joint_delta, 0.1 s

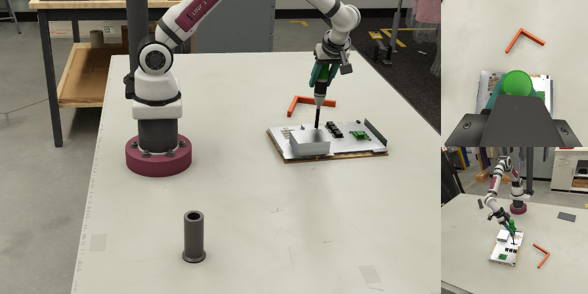R joints 0 38 88 14 73 -133, 444 119 921, -4 51 -86, 100 7 0, 33. Camera 1 -1324 1496, 11 88 -47, 99 -11 2

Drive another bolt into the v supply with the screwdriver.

R498503502501491502491
